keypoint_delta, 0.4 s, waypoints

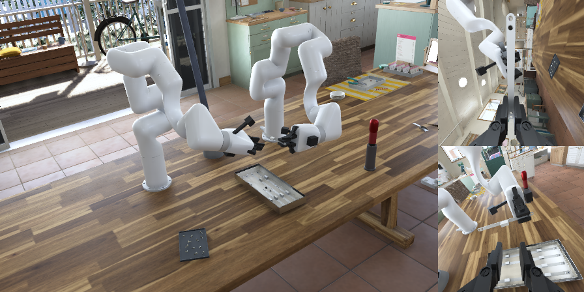R 76 682 1321, 77 39 51, 42 29 -86, 27. L 189 698 1350, -82 -16 -55, -13 99 -9, 8. Camera 920, -4 46 89, 100 8 0

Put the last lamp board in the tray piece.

R489501496502482506514458509 L476503480502473502505482503
